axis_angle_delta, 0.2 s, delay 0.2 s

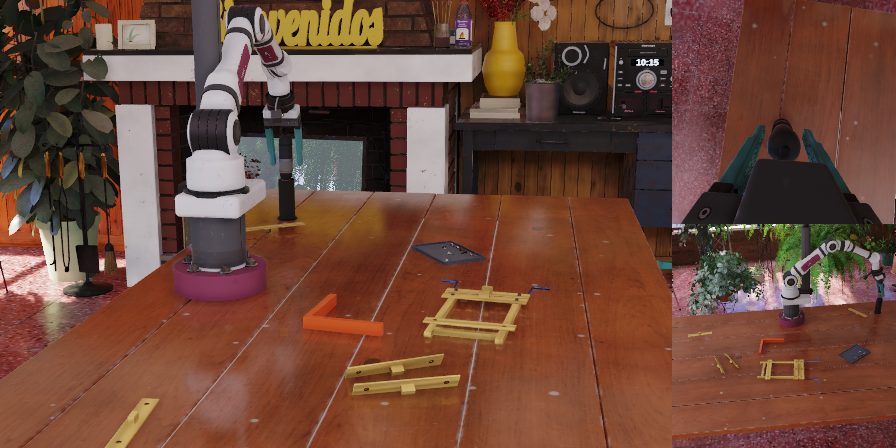R -20 578 145, -1 31 -95, 100 4 0, 55. Camera 556 -1611 514, -20 95 -23, 98 20 -1

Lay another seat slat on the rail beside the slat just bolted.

position: -0.1 0.0 2.0
